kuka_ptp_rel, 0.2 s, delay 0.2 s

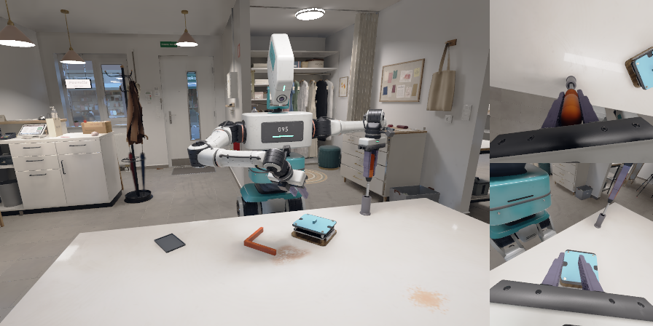R joints 80 31 -82 85 128 -83 100, 391 -9 176, -49 56 -67, 75 66 0, 35. L joints 102 94 -85 135 -78 103 -118, 277 370 198, -1 0 -100, 34 -94 0, 31. Torso joints 323. Base. Camera 1289 -386 535, -96 17 -24, 18 98 -2

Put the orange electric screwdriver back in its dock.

L: PTP_REL {A1 -3.35, A2 0.69, A3 -2.65, A4 0.61, A5 -4.17, A6 -4.34, A7 -0.43}
L: GRIP(20.9)
